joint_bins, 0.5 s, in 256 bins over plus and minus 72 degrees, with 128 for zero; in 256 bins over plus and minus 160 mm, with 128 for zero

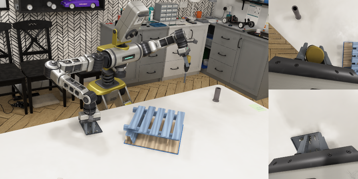R joints 74 99 -91 113 -94 74 35, 296 -469 19, 0 0 -100, -35 -94 0, 30. L joints 126 66 -93 123 -86 101 -105, 394 285 284, 39 15 -91, 34 -94 -1, 36. Torso joints 310. Base. Camera 1391 -1341 944, -61 67 -42, 72 69 7

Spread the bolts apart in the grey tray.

127 132 128 134 127 127 129 68 128 128 128 128 128 128 128 61 128 128 128 128
